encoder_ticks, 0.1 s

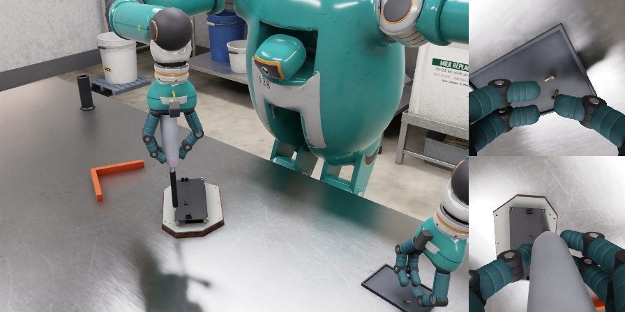R joints 96 30 -65 84 81 -97 108, 498 6 182, 6 -3 -100, 81 -58 6, 18, tips 0 -17 143, 12 19 145, -12 16 145. L joints 44 97 -62 101 -73 47 59, 375 454 22, 8 -23 -97, 64 76 -13, 10, tips 0 14 129, 12 -13 131, -12 -13 131. Torso joints 458. Base. Camera 1029 642 608, -66 -59 -47, -66 75 -1
3144,2385,1307,3006,2969,947,3282,18,0,-17,143,12,19,145,-12,16,145,2546,3151,1337,3203,1212,2583,2720,10,0,14,129,12,-13,131,-12,-13,131,458,0,0,2048

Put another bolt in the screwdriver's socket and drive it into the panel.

3137,2378,1302,3000,2961,955,3281,4,0,9,129,12,-7,134,-12,-3,137,2546,3151,1337,3203,1212,2583,2720,11,0,15,129,12,-14,131,-12,-13,131,458,0,0,2048
